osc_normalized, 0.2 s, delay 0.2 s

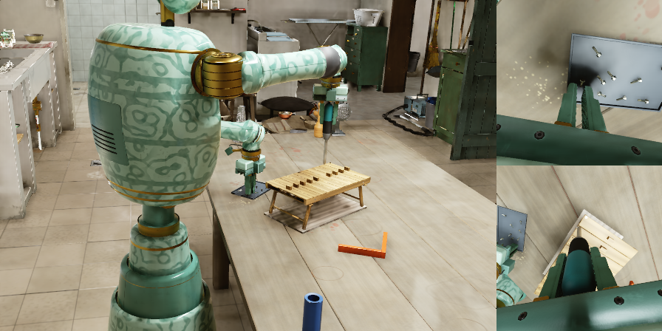R 597 -144 1036, 0 0 -100, 71 -71 0, 31. L 385 8 785, 1 0 -100, 99 15 1, 9. Base. Camera -815 -1275 1507, 64 69 -34, 74 -67 2

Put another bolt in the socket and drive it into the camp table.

[0.000, 0.000, 0.000, 0.000, 0.000, 0.000, 1.00, 0.000, 0.000, 0.000, 0.000, 0.000, 0.000, 0.83, 0.000, 0.000, 0.000]
